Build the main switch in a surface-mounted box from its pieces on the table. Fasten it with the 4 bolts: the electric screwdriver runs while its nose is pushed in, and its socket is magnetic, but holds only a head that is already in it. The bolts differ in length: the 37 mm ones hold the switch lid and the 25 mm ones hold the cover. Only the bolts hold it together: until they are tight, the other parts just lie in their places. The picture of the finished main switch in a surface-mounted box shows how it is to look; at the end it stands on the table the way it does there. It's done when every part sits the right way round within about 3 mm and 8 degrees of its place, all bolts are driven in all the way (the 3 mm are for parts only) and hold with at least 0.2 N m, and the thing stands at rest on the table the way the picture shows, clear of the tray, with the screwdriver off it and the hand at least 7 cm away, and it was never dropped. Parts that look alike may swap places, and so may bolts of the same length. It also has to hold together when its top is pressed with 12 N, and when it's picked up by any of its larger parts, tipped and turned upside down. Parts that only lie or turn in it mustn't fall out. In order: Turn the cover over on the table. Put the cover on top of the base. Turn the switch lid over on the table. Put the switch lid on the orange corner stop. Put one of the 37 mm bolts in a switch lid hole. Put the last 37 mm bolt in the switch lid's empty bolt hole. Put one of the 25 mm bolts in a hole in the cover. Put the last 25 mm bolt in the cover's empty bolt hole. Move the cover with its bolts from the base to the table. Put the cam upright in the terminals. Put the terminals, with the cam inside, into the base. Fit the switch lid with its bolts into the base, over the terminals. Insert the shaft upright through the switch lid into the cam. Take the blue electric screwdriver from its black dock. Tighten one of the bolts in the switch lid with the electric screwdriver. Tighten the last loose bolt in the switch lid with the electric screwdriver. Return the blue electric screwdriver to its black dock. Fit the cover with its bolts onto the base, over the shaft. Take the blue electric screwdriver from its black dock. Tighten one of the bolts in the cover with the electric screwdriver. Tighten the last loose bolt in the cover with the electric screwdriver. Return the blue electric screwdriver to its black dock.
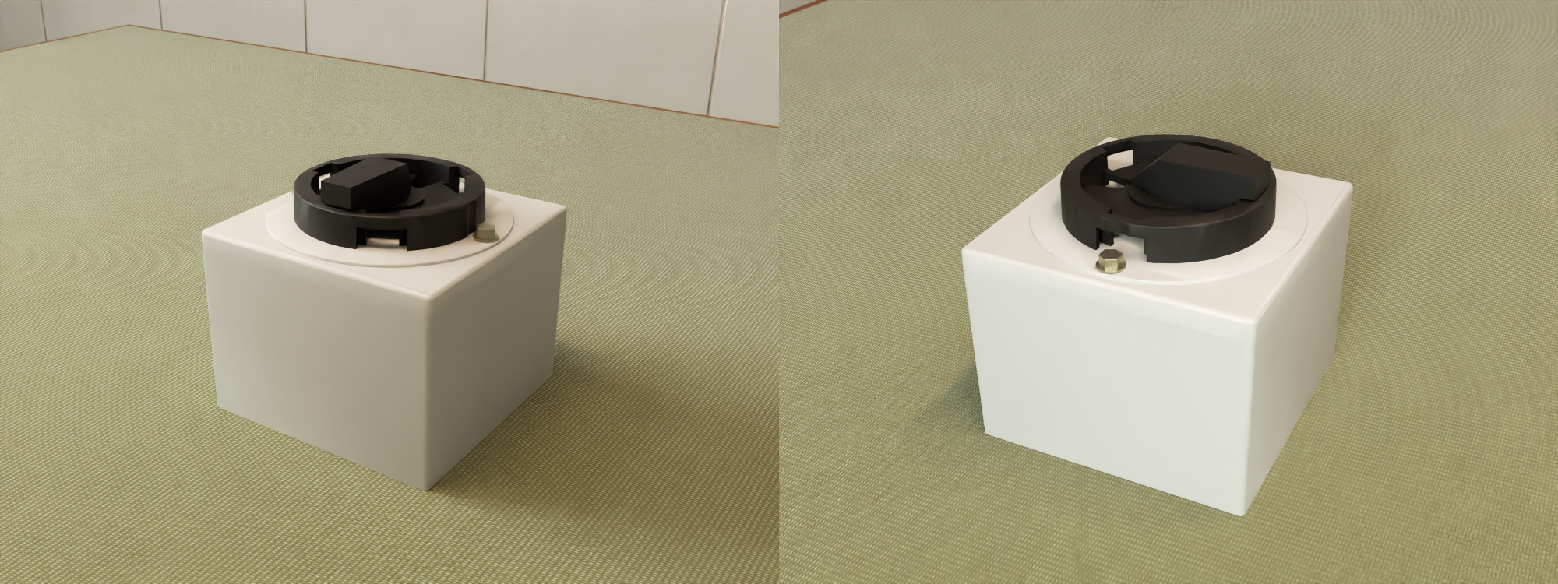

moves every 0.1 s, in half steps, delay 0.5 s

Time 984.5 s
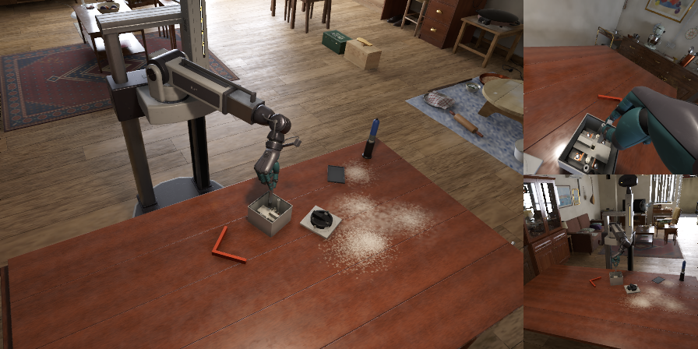C541 R518735510522596480433500426000t515541621i516558621m506533576r492529569l483531561e503687557

hold
hold
hold
hold
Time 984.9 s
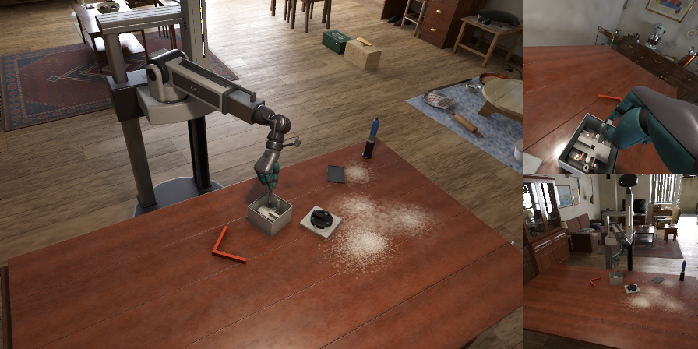C541 R518735510522596480433500426000t515541621i516558621m506533576r492529569l483531561e503686557

hold
hold
hold
hold
